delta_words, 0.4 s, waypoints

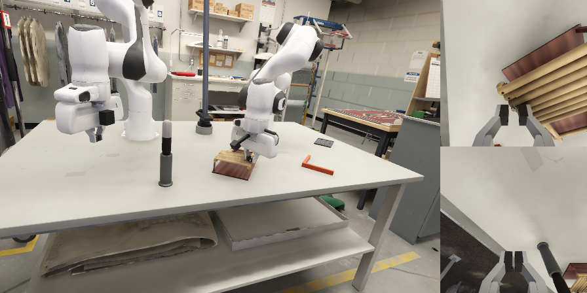R -328 235 642, 0 100 1, 28 -1 96, 3. L 148 327 825, 0 100 0, -65 0 76, 13. Camera 406, 3 33 94, 100 -10 0

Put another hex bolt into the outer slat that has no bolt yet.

R tipaway 0 open 4 L right 1 up 10 away 1 tipaway 0
